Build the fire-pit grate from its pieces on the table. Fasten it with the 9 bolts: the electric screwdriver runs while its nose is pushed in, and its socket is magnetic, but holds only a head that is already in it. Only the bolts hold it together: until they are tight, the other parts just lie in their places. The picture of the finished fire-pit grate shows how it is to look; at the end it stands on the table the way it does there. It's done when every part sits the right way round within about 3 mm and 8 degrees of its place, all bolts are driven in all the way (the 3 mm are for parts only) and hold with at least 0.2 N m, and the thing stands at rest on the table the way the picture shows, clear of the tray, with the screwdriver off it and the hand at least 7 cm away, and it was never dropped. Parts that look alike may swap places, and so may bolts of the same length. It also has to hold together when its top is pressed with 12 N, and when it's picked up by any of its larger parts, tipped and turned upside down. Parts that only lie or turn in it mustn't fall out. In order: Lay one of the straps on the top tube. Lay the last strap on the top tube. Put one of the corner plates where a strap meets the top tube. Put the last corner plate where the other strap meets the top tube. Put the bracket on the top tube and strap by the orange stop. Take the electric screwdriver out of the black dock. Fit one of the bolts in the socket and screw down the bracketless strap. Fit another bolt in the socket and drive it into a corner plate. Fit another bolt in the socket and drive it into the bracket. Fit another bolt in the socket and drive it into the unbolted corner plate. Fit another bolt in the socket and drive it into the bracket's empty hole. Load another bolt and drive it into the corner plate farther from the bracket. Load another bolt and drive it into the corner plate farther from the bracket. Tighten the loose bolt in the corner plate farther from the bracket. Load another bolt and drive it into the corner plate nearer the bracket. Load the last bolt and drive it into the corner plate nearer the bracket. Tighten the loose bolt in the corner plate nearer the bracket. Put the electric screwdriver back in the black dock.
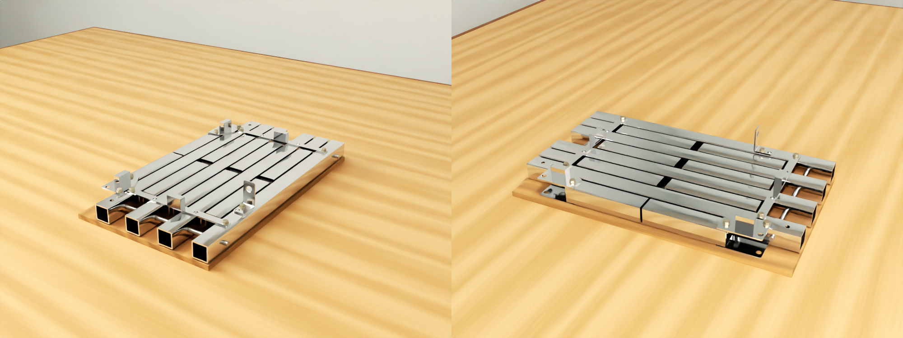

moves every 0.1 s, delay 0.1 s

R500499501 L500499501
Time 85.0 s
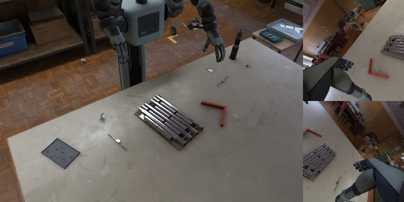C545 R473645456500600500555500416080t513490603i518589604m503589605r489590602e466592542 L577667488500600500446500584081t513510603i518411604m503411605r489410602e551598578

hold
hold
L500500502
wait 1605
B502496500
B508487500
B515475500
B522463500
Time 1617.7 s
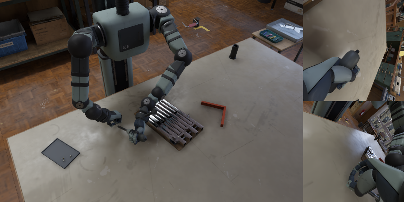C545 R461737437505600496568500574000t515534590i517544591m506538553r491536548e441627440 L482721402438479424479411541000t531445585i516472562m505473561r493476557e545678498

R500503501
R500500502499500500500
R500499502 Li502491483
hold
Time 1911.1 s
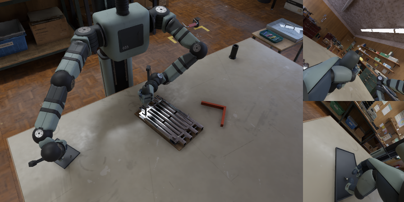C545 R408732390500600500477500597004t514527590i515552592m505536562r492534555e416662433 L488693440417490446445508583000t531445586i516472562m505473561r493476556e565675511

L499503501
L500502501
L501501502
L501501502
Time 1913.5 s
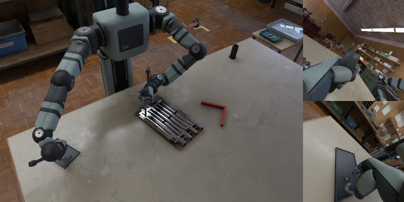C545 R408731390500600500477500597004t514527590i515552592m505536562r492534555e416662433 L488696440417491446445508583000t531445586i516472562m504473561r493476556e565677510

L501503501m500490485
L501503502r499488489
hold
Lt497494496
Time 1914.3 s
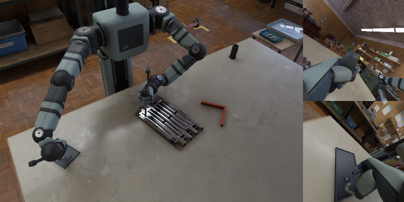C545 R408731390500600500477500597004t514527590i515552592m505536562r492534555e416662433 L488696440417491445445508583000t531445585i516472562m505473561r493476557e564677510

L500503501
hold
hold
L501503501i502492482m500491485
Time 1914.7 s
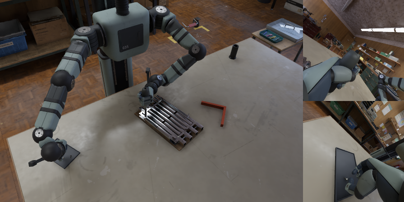C545 R408731390500600500477500597004t514527590i515552592m505536562r492534555e416662433 L488696440417491445445508583000t531445585i516472562m505473561r493476557e564677510

hold
hold
hold
L501503502
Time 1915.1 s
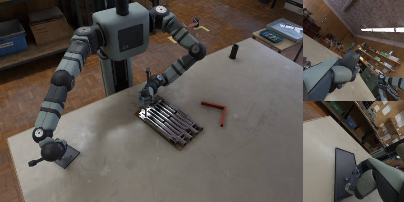C545 R408731390500600500477500597004t514527590i515552592m505536562r492534555e416662433 L488696440417491445445508583000t531445585i516472562m505473561r493476557e564677510

Lm499490485
hold
hold
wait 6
Lm500491485e490489489
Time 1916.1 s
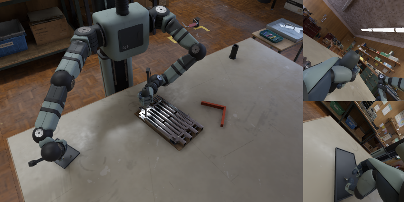C545 R408731390500600500477500597004t514527590i515552592m505536562r492534555e416662433 L488696440417491446445508583000t531445585i516472562m504473561r493476557e564677510

hold
Lr498489488
hold
Lt498495497
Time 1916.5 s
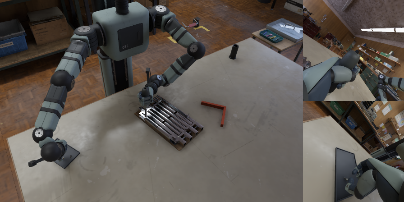C545 R408731390500600500477500597004t514527590i515552592m505536562r492534555e416662433 L488696440417491446445508583000t531445585i516472562m504473561r492476556e562674508

L501501502
L501499502
L501498501m501490485
L501498501
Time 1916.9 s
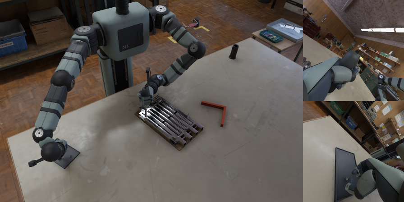C545 R408732390500600500477500597004t514527590i515552592m505536562r492534555e416662433 L488696440417491446445508583000t531445585i516472562m505473561r492476556e562673508

Lr499488488
L501498502i501492482
L500497502t498494497
L500496502
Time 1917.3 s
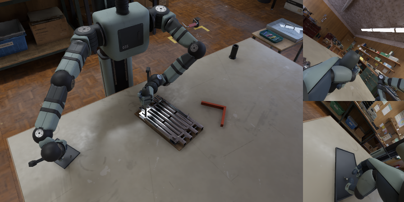C545 R408732390500600500477500597004t514527590i515552592m505536562r492534555e416662433 L488695440417490446445508583000t531445585i516472562m505473561r492476556e563673508

L500494501m500490485
L500492501r499488489
L500490501
L500494502
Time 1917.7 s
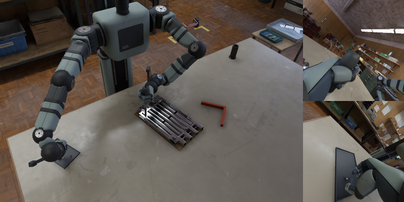C545 R408731390500600500477500597004t514527590i515552592m505536562r492534555e416662433 L488693440417490446445508583000t531446586i516472562m505473561r493476556e563672508

hold
Lt497494496
Li502492482
hold
Lm500490485
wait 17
Lt498494496
hold
hold
hold
hold
hold
Lr500488489
hold
hold
Lr499488489
hold
hold
hold
hold
hold
Lr498488489
Lm499490486
hold
hold
Lm500490486
hold
hold
hold
hold
Lm501490486r499488489
hold
hold
hold
hold
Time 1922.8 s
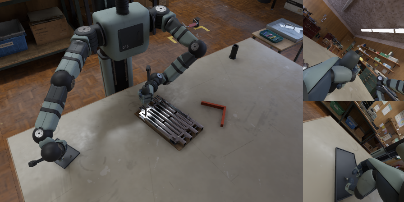C545 R408732390500600500477500597004t514527590i515552592m505536562r492534555e416662433 L488693440417490446445508583000t531445585i516472562m505473561r493476556e563671508

hold
hold
hold
hold
hold
hold
hold
hold
Lm500490485
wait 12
Lt497493496
hold
hold
hold
hold
hold
hold
Lm499490486r500488489
hold
Lt498494496
Lr499488489
hold
Lm500490485
hold
hold
hold
Lm501490485
Lr498488489
hold
hold
hold
hold
hold
hold
hold
Lr499488489
hold
hold
hold
Lm500490485
hold
hold
hold
hold
hold
Lt497494497
hold
Li502492481
hold
hold
hold
hold
hold
hold
hold
hold
hold
hold
hold
Lt498493496i502492482
hold
Lm499490486
hold
hold
hold
hold
Lt498493495m500490485
hold
hold
Lm501490486
hold
hold
hold
hold
hold
hold
Lt497494496
hold
hold
hold
Lr500488489
hold
hold
Lr499488489
Lt498494497
Lm500490485
hold
hold
Lr498488489
hold
hold
hold
hold
Lt497494496
hold
hold
hold
hold
hold
hold
Lm499490485r499488489
hold
hold
hold
hold
Lm500490485
hold
hold
Lm501490485
hold
hold
hold
hold
hold
hold
hold
Lt498494497
hold
hold
hold
hold
hold
hold
hold
hold
Lm500490486
hold
Li501491482
hold
Lt497494496
hold
hold
hold
Lt498494496
hold
hold
Li502492482
hold
R500502502
R500508503499501500500
R500512503
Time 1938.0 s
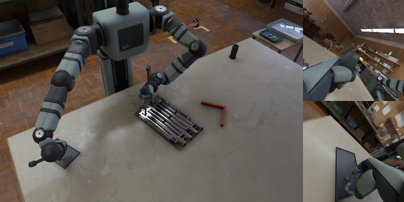C545 R408733390500600500477500597004t514527590i515552592m505536562r492534555e416663433 L488693440417490446445508583000t531445585i516472562m505473561r493476556e563671508

R500512503
R501510503
R501508502
R501504502
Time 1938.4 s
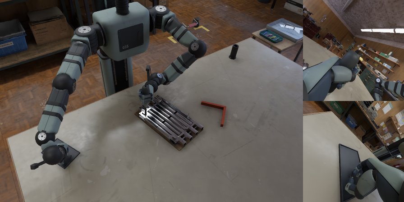C545 R408738390500600500478500597004t514527590i515552592m505536562r492534555e417667434 L488693440417490446445508583000t531445585i516472562m505473561r493476556e563671508

R501501502
Rt501501500
Rt500504501i500497501 Lt498494497
Rt500505501i500496501 Lm500490485
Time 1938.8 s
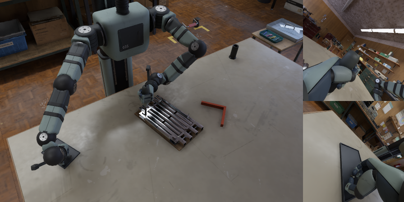C545 R408739390500600500478500597001t514529590i515550591m505536562r492534555e417668434 L488692440417490446445508583000t531445586i516472562m505473561r493476556e563671508

Rt500504500
Rt500503500i500496501
Rt500503500i500495501
Rt500503500i500496500
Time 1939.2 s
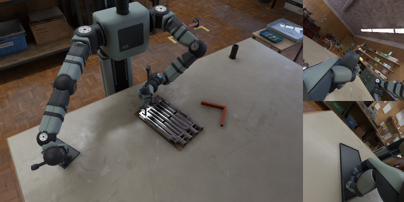C545 R408739390500600500478500597000t514533591i516546591m505536562r492534555e417668434 L488693440417490446445508583000t531445586i516472562m505473561r493476556e563671508

R501499503t500504500i500496500
R501498503t500500499i500499499 Li502492483
R500496503t501502498i501497498m500500499r500500499
R500494502t501503497i501496497m500500497r500500497
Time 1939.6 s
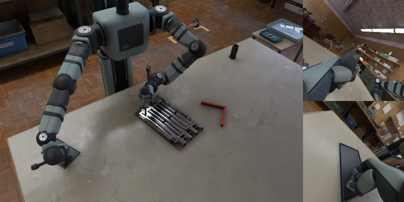C545 R408738390500600500478500597000t515533590i516545591m505536562r492534555e417667434 L488693440417490446445508583000t531445586i516472562m505473561r493476556e563671508

R500491502t501504498
R500490503m500500497
R500492503m500500497r500500498
Rr500500498
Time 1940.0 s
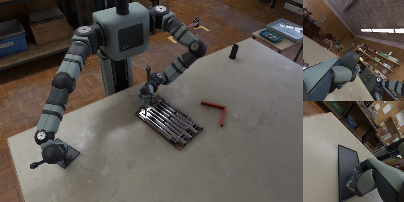C545 R408735390500600500478500597000t515534590i516544591m505536558r492534552e416665434 L488692440417490446445508583000t531445586i516472562m505473561r493476556e563671508

Rm500500497r500500498
Rr500500498
Rm500500497r500500498 Lt497494495
Rr500501498
Ri501496498m500501498
Rr500501499
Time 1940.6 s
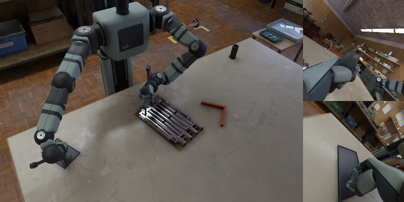C545 R408735390500600500478500597000t515534590i516544591m505537554r492535549e416665434 L488693440417490446445508583000t530445584i516472562m505473561r493476556e563671508

Rr500501499 Lt498494497
hold
Rr500501499
Lt498494497
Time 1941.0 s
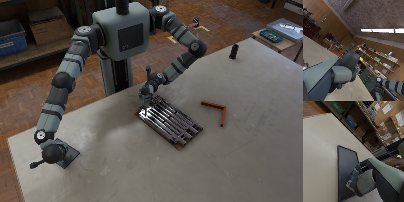C545 R408735390500600500478500597000t515534590i517544592m505537553r492536547e416665434 L488693440417490446445508583000t531445586i516472562m505473561r493476556e563671508

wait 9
Lr500488489
hold
hold
Ri500495497 Lr499488489
hold
hold
R503496505500501500500 L500495499501500501500
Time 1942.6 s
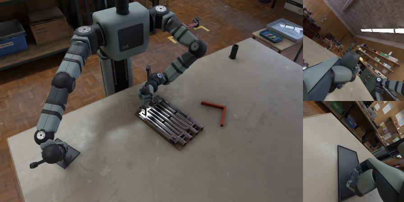C545 R408735390500600500478500597000t515534590i516544591m505537553r492536547e416665434 L488693440417490446445508583000t531445586i516472562m505473561r493476556e563671508

R510492511500504500500 L500488494503500503500
R519490519500507500500 L499487484507499506500
R528493528500512499500 L499496471513499511500r498488489
R535497533500517499500 L499506463517498515500
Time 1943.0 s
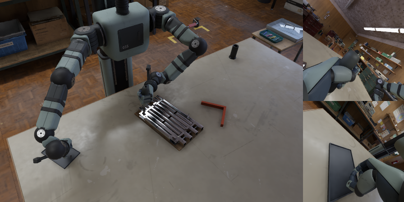C545 R417733398501600499491501600000t515534590i516544591m505537553r492536547e418655433 L488690431419486444445490583000t531445586i516472562m505473561r493476556e562666506

R539501537500521498500 L500512462520497518500
R542501539500524498500 L500516465521497519500
R543500541500526498500e529467506 L501521469521498520500
R543499542500526498500 L500524472521498520500
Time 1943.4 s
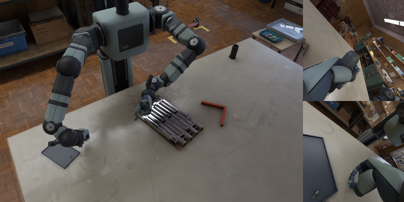C545 R435733413503600498525501597000t515534590i516544591m505537553r492536547e430641434 L488698415425481437451452573000t531445586i516472562m505473561r492476556e559666504

R542499541500526498500 L500526474522498520500
R540500539500524498500 L499527475521498520500
R537502536500521498500 L499529476520498519500
R534502532499518499500 L497530478518498517500
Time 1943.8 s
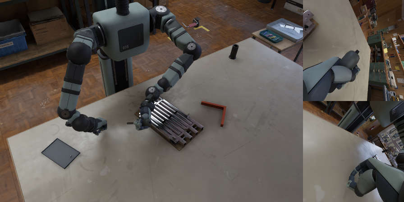C545 R449734427504600497553500585000t515534590i516544591m505537553r492536547e440630439 L487708405432479430465425556000t531445586i516472562m505473561r492476556e554674502

R530502528499514499500 L497529481515498515500
R524503523500510499500 L494526489511498511500
R518506518500507499500 L490520499508499507500
R512509512500505500500 L487512506505500504500
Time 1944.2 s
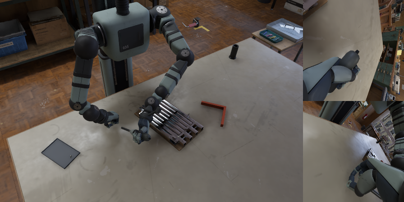C545 R460736436505600496566500575000t515534590i516544591m505537553r492536547e445627441 L485719400437480425479412542000t531445586i516472562m505473561r492476556e547680500

R506511507 L489507508m500490486
R502508503 L492503507
R500504501 L496501505
hold
